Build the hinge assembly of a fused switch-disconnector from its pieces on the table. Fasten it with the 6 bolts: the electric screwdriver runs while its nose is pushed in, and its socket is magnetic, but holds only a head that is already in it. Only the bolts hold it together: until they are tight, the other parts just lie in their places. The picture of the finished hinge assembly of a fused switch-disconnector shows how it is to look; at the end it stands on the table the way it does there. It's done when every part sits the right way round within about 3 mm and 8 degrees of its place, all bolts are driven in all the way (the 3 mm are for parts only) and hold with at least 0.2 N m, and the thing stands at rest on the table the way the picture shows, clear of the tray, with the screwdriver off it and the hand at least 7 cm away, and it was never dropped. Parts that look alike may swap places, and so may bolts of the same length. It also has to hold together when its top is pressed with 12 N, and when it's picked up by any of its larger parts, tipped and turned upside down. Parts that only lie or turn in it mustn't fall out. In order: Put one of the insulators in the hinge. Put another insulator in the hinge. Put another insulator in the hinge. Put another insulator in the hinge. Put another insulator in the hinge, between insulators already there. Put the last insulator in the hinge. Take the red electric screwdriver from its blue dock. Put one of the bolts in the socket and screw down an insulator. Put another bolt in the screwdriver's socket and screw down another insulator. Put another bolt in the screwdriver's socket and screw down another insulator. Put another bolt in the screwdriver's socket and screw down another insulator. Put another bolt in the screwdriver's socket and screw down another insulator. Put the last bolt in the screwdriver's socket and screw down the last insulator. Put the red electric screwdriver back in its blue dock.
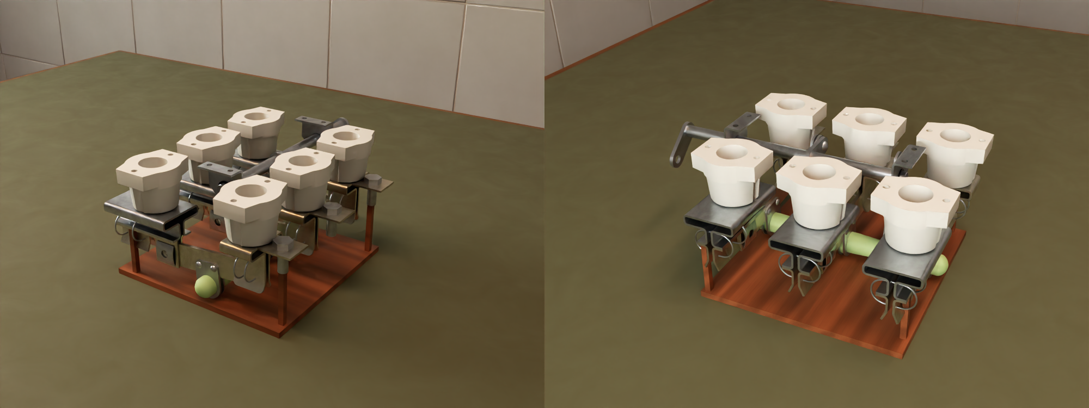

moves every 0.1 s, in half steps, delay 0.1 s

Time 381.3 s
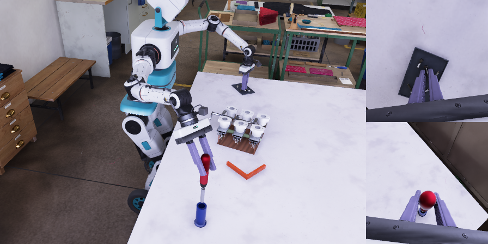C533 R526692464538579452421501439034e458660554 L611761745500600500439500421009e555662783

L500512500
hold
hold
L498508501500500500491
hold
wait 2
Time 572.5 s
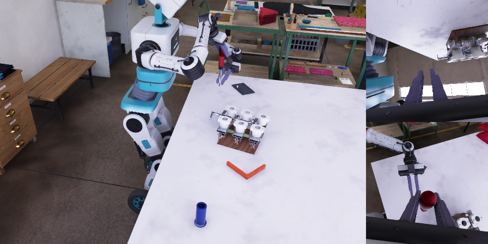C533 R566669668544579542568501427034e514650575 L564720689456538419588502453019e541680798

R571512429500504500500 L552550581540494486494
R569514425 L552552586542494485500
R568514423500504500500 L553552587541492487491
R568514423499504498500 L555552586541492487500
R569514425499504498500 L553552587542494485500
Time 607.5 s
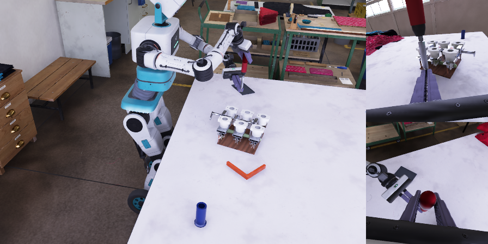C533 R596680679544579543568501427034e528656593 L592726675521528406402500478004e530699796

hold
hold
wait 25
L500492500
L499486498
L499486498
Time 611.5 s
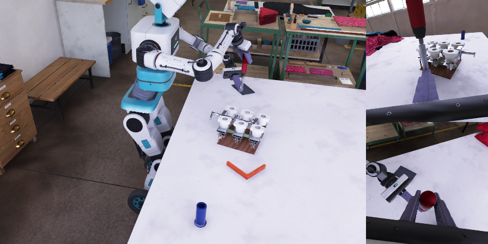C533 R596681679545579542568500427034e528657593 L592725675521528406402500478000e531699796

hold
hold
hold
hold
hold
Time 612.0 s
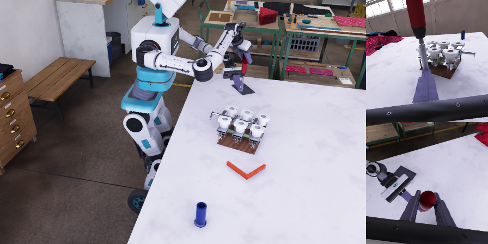C533 R596681678544579542568500427034e528657593 L592725675521528406402500479000e531699796

hold
hold
hold
hold
hold
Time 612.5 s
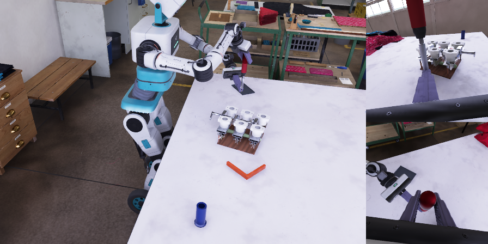C533 R596681678544579542569500427034e528657593 L592725675521528406402500479000e531699796

hold
hold
hold
hold
hold
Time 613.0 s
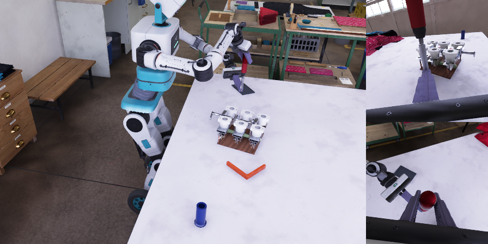C533 R596681678544579542568500427034e528656593 L592725675521528406402500478000e531699796

hold
hold
hold
hold
hold
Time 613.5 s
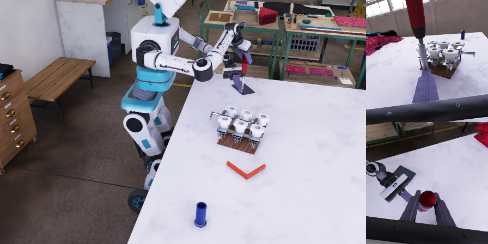C533 R596681678545579541568499427034e528656593 L592725676521528406402500478000e530699797

hold
L499500498
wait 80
L501500497500500500519
hold
hold
hold
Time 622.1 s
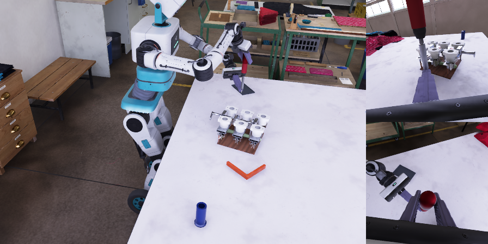C533 R596681678545580541568499427034e528656593 L592725676521528406402500478008e530699796

hold
hold
L498502501
R500492500 L497500506
R500486500 L498498513
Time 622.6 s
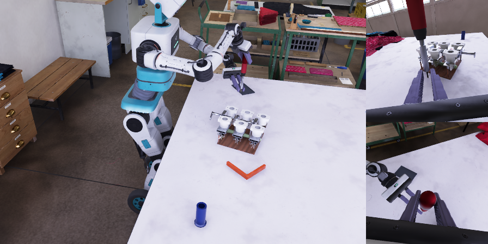C533 R596681679544579542568501427034e528657593 L592725675521528406402500478019e530699797

R500476496 L495494525
R500468491 L492490536
R498472471 L494494548505500502500
R499480451500502500500 L498504556514502504500
R501492425502504499500 L507518560525506505500
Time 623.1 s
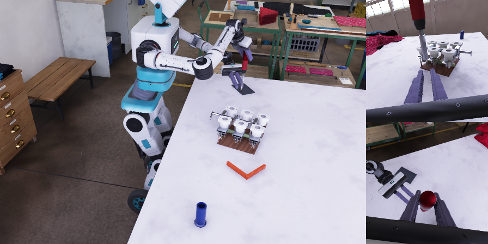C533 R596675675544579542568501427034e526654590 L591724685521531407402500478019e527694804

R499504408500504500500 L511532564536508508500
R500510398500504500500e453510441 L519544569547508511500
R499510396500504500500 L523550574552508513500
R499512396500506500500 L523552578554508512500
R501516395 L521556579554508512500
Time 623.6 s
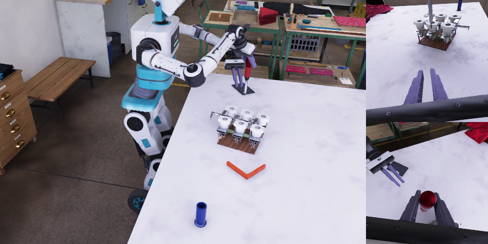C533 R596677648546579541565501424034e514658575 L595734704510565425401498485019e534681804

R503510403498504501500 L524550580554508512500
R502508413500504500500 L522548581557510513500
R499504435500504500500 L522548581557510513500
R500502457 L522546581554508512500
R500500479 L521542575551508511500
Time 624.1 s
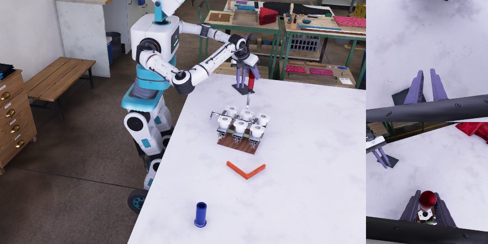C533 R596680626547579540563502422034e505661568 L601748726495594467401491490019e546676792

L519536567546508510500
L515526549533506507500
L508516532522504504500
L504506516512502501500
hold
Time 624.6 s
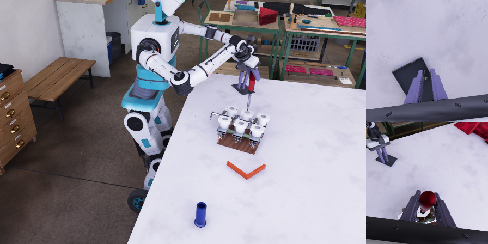C533 R597680624547579539563501422034e505661567 L605755741486599498401486492019e552675782

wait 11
L500500500
hold
hold
hold
hold
hold
hold
hold
hold
hold
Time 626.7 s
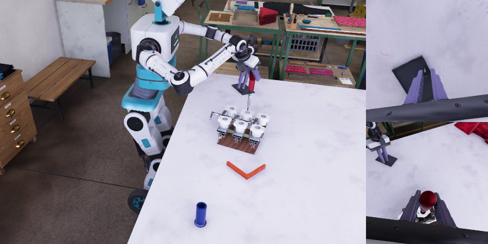C533 R597680625547579539563501422034e505661567 L605755741487599499401487492019e552675782

hold
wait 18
R500502500
R499512498
R501526497500502500500
R502536499
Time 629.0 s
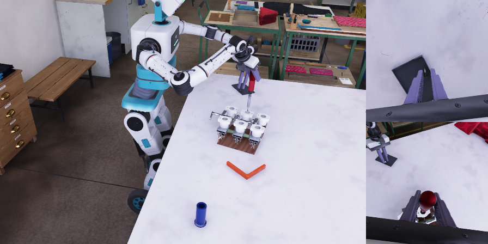C533 R597682624547579539562501422034e504662567 L605755741487599499401487492019e552675782

R500536500
R497530499
R497518499
R500510500
R501504502
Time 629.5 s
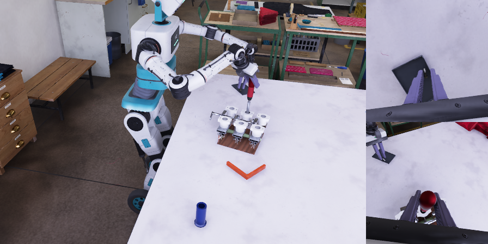C533 R597690624548579539562501421034e502665566 L605755741487599499401487492019e552675782

R501502502
hold
R498500501
R496500500
R496500497
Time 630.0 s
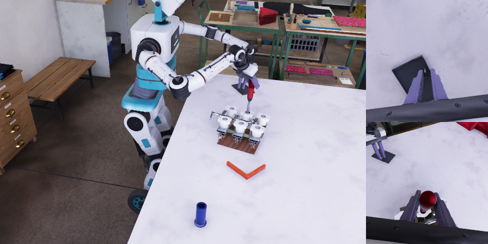C533 R597691625548579539562501421034e502666566 L605755741487599499401487492019e552675782

R498500496
R501500497
R502500499
R499498503
L500500500
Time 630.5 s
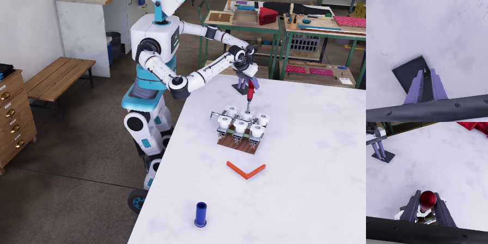C533 R597691624547579539562502421034e502666566 L605755741487599499401487492019e552675782

R498500501
hold
R500500500
hold
hold
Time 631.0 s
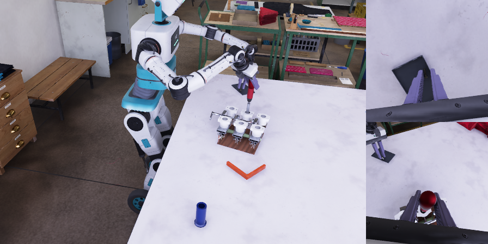C533 R597692624548579539562501421034e502666566 L605755741487599499401487492019e552675782

hold
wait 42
R500502500
R500506500
R500510500
R500512500
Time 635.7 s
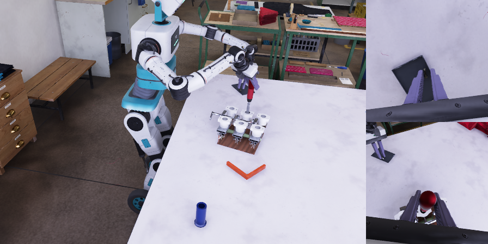C533 R597693624547579539562501421034e502667566 L605755741487599499401487492019e552675782

R500514500
R500512500
R500510500
R500514500
R500516500
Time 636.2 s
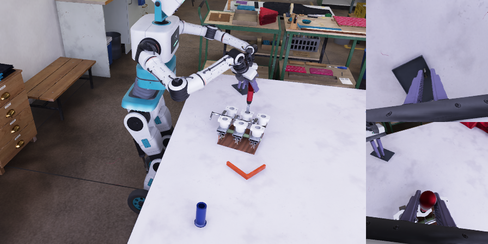C533 R597696624548579539562501421034e501668566 L605755741487599499401487492019e552675782

R500516500
L502506499
R500514500 L502512499
L502520499
R500514500 L503524501501498502500
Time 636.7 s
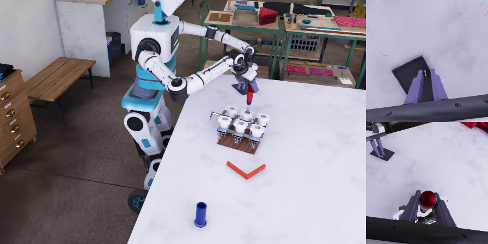C533 R597696624548579539562501421034e501668566 L605757741487599499401487492019e552676781

L502524499
R502516499 L502518499500500500500
L500512500
hold
hold
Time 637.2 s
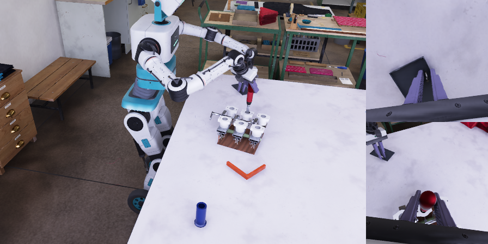C533 R597697624548579539562501422034e501668566 L605761741486599499401486491019e552678779

L501504502500500500481
R500514500
R500514500
hold
hold
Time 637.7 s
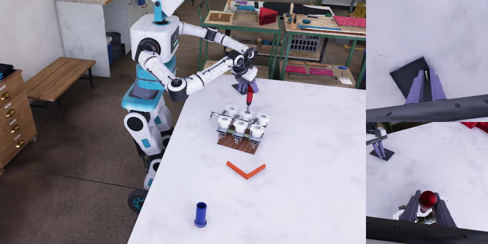C533 R596697624548579539562501421034e501668566 L605761741487599498401487491000e552678780

hold
hold
hold
R502514499
hold
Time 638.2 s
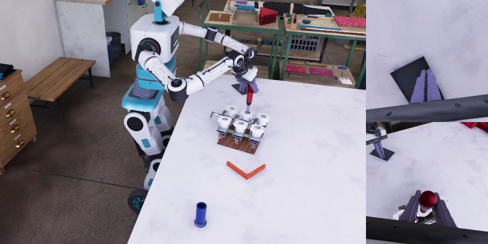C533 R597697624548579539562501421034e501668566 L605761741487599498401487491004e552678780

hold
R500514500
hold
hold
hold
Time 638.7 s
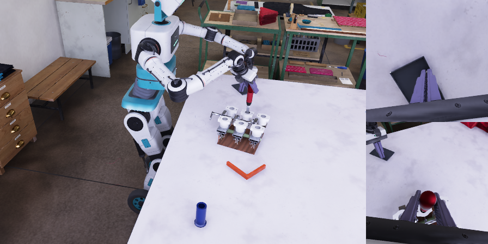C533 R596697624548579539562501421034e501669566 L605761741487599498401487491004e552678780

R502514499
hold
R500514500
R500514500
hold
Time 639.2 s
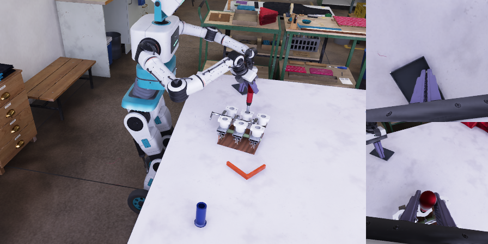C533 R596698624548579539562501421034e501669566 L605761741487599498401487491004e552678780

hold
hold
R502514499
hold
hold
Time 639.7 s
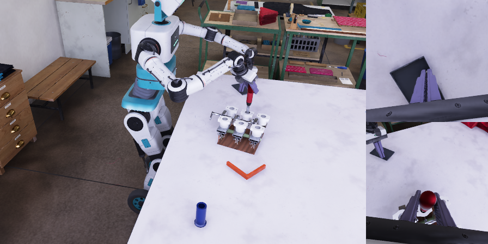C533 R597698624548579539562501422034e501669566 L605761741487599498401487491004e552678780

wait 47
R500512500
R500508500 L498498501
R500502500 L500488500
R500490500 L501472497501498502500
R500476500 L499460494499494503500
R500454500 L495458487496486505500
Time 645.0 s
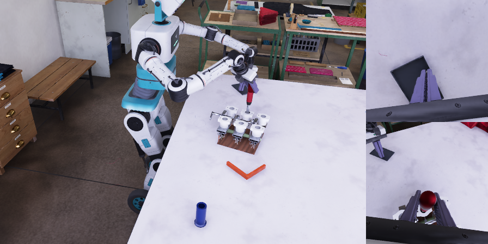C533 R597697624547579539562501422034e501668566 L605757741486599499401486490004e553676781

R497438504 L489462479493476508500
R495444516 L484472470490466512500
R493450533500498500500e518474509 L484480461488456515500
R487462557 L480486458488452520500
R482474577500496500500 L479488457486452521500
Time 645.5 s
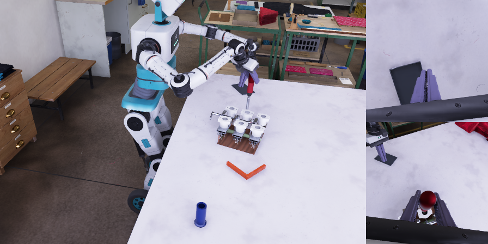C533 R596682629547579539562501422034e506662569 L602748733478596485411474463004e553675780

R480482590500496500500 L481488456489452522500
R479486597500496500500 L481486456491452525500
R478486600500494500500 L481486456492454527500
R475486599e540484538 L480486458493456529500
R475486599502494499500 L482484457492456531500
